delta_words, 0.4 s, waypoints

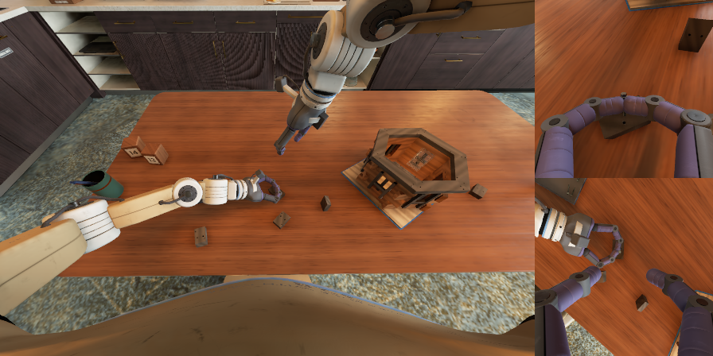R 57 325 332, -19 96 19, 70 0 71, 48, tips 0 -32 146, 0 32 146. L 40 546 336, 79 50 35, 41 0 -91, 0, tips 0 7 130, 0 -6 130. Base. Head 0 55. Camera 585, 0 82 57, 100 0 0

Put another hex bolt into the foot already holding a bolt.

R tipaway 0 open 1t500500500i500501500 L left 1 down 3 tipaway 0t500498499i500505497 E500500
